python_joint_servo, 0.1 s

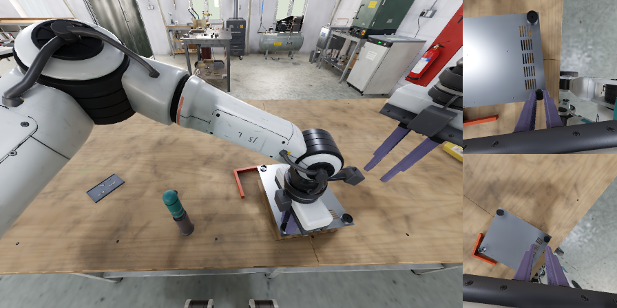R joints 125 71 -103 116 -71 102 -74, 368 -331 269, 0 0 -100, -87 -50 0, 24. L joints 108 -12 -108 92 -72 63 20, 308 -151 118, -2 -10 -99, -98 -19 4, 17. Torso joints 328. Base. Head 0 45. Camera 151 0 539, 71 0 -71, 0 -100 0
right.servo_j([2.175, 1.232, -1.804, 2.026, -1.245, 1.784, -1.287])
right.gripper.move(0.024)
left.servo_j([1.878, -0.211, -1.877, 1.612, -1.256, 1.099, 0.341])
left.gripper.move(0.017)
torso.move(0.328)
base.move(0.000, 0.000, 0.000)
head.move(0.000, 0.787)

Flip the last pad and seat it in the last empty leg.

left.servo_j([1.896, -0.231, -1.885, 1.595, -1.231, 1.111, 0.474])
